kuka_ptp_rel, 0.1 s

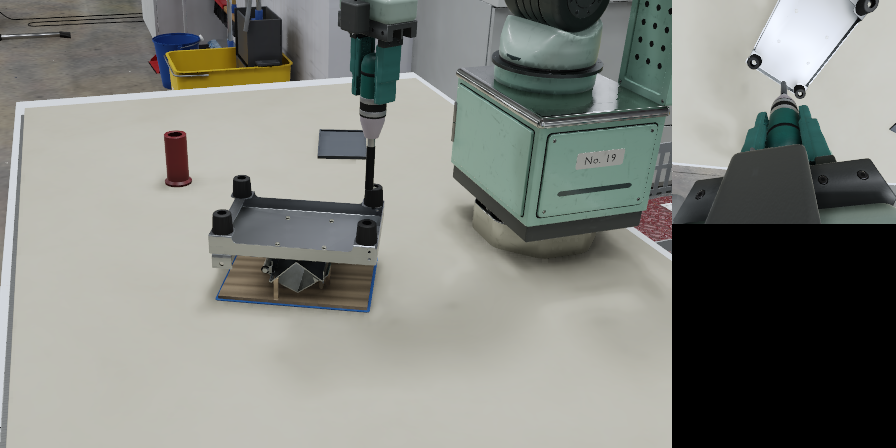R joints -12 10 6 132 -2 38 0, 313 70 280, 1 0 -100, 34 -94 0, 35. Camera 674 1009 591, -28 -85 -45, -95 31 2

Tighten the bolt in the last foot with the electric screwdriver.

PTP_REL {A1 1.09, A2 -0.91, A3 -0.55, A4 1.49, A5 0.25, A6 -0.60, A7 -1.81}
GRIP(0.4)
